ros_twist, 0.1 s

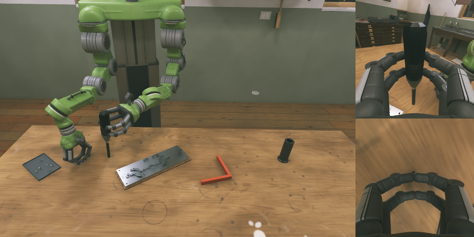R 495 -308 15, 15 14 -98, 72 -69 1, 0, tips 19 -7 131, 18 6 130, -18 6 130, -18 -6 130. L 573 -166 231, 61 -78 -11, -78 -62 11, 27, tips 18 21 146, 18 -22 146, -18 -22 146, -18 21 146. Base. Camera 1292 -64 717, -81 20 -55, 23 97 1

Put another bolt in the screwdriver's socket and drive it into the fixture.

right_twist: {linear: {x: 0.001, y: 0.007, z: 0.013}, angular: {x: 0.50, y: -0.49, z: 0.00}}
right_gripper: {position: 0.000}
right_thumb: {thumb_x: 0.000, thumb_y: 0.000, thumb_z: 0.000}
right_index: {index_x: 0.000, index_y: 0.000, index_z: 0.000}
right_middle: {middle_x: 0.000, middle_y: 0.000, middle_z: 0.000}
right_ring: {ring_x: 0.000, ring_y: 0.000, ring_z: 0.000}
left_twist: {linear: {x: -0.069, y: -0.193, z: 0.042}, angular: {x: -0.21, y: 0.18, z: -0.27}}
left_gripper: {position: 0.012}
left_thumb: {thumb_x: 0.000, thumb_y: 0.000, thumb_z: 0.000}
left_index: {index_x: 0.000, index_y: 0.000, index_z: 0.000}
left_middle: {middle_x: 0.000, middle_y: 0.000, middle_z: 0.000}
left_ring: {ring_x: 0.000, ring_y: 0.000, ring_z: 0.000}
cmd_vel: {linear: {x: 0.000, y: 0.000}, angular: {z: 0.00}}
